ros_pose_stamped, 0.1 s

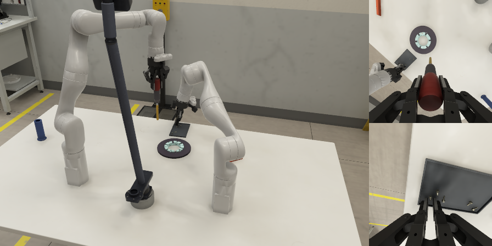R 657 24 30, -6 22 -97, -96 -28 0, 10. L 427 67 352, 0 0 -100, -77 64 0, 34. Camera -1001 -411 991, 85 20 -49, 24 -97 2
right_pose: {position: {x: 0.6567, y: 0.0242, z: 0.0301}, orientation: {x: -0.795, y: 0.596, z: 0.091, w: 0.068}}
right_gripper: {position: 0.0097}
left_pose: {position: {x: 0.4270, y: 0.0665, z: 0.3523}, orientation: {x: -0.422, y: 0.906, z: -0.001, w: 0.001}}
left_gripper: {position: 0.0342}

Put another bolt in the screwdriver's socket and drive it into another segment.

right_pose: {position: {x: 0.6567, y: 0.0242, z: 0.0292}, orientation: {x: -0.795, y: 0.595, z: 0.091, w: 0.068}}
right_gripper: {position: 0.0099}
left_pose: {position: {x: 0.4269, y: 0.0663, z: 0.3531}, orientation: {x: -0.422, y: 0.906, z: -0.001, w: 0.001}}
left_gripper: {position: 0.0243}
